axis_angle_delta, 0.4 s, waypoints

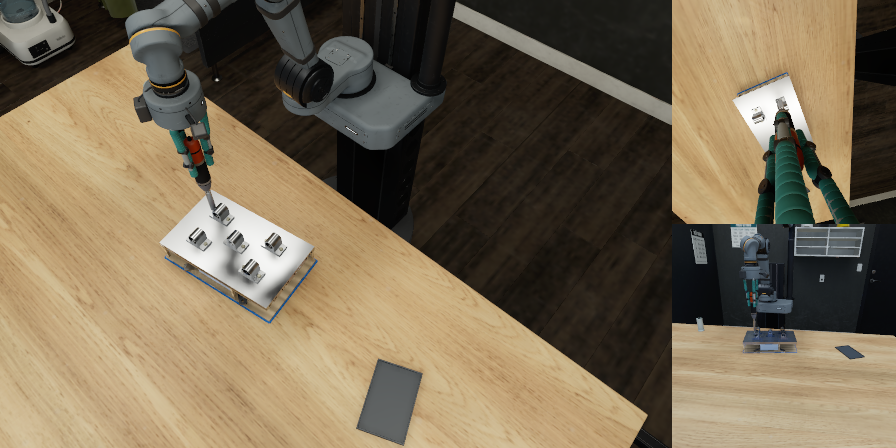R 521 0 250, 0 2 -100, -87 -50 -1, 33. Base. Camera 866 693 1080, -42 -38 -83, -67 74 0

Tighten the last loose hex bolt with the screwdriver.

position: 0.0 0.1 -0.3; rotation: -0.68 -0.35 0.64 0.1; gripper: 0.0
